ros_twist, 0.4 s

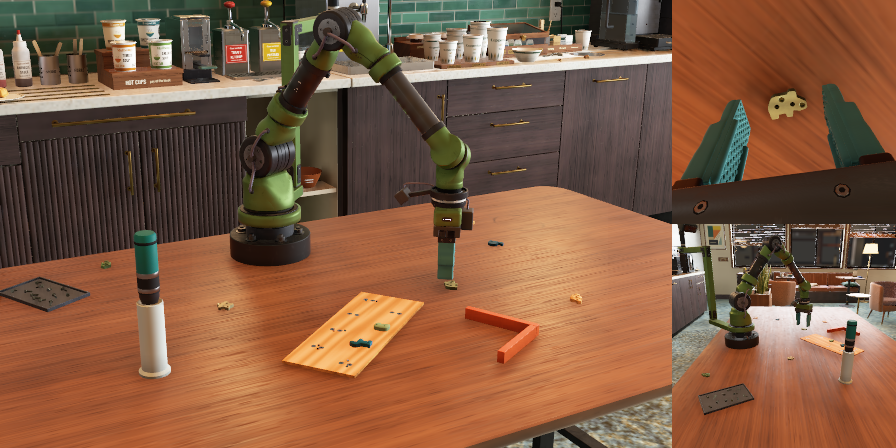R 391 -81 40, 0 0 -100, -15 99 0, 58. Camera 664 -1599 605, -29 91 -30, 95 31 0

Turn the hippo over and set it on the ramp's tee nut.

twist: {linear: {x: 0.000, y: 0.000, z: -0.015}, angular: {x: 0.00, y: 0.00, z: 0.00}}
gripper: {position: 0.058}
